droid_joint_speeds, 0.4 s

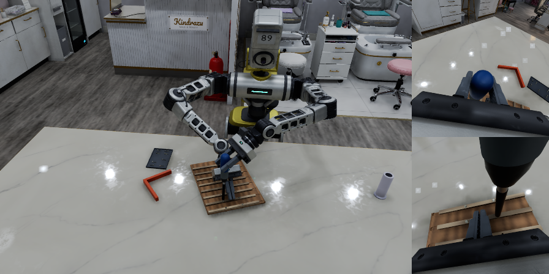R joints 99 32 -121 98 -140 35 -103, 584 -84 32, 67 30 -68, 40 -91 0, 2. L joints 102 10 -101 70 -80 28 4, 605 -129 208, 47 -71 -52, -83 -55 0, 34. Torso joints 281. Base. Camera 1492 -57 940, -82 -12 -57, -15 99 0

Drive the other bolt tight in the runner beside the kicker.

[0.00, 0.00, 0.00, 0.00, 0.00, 0.00, 0.00, 0.94, -0.02, -0.02, 0.02, -0.04, 0.02, 0.01, -0.04, 1.00, 0.000, 0.000, 0.000, 0.000]
